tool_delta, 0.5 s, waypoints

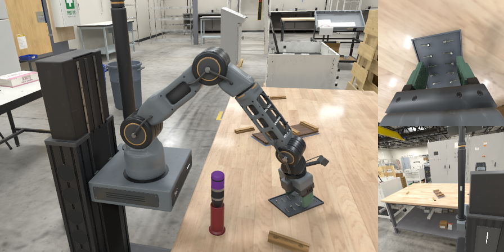R 342 590 815, 28 95 14, 43 0 -90, 63. Base. Camera 616, -1 38 92, 100 3 0

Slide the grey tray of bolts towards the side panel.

R499499506 B500500500
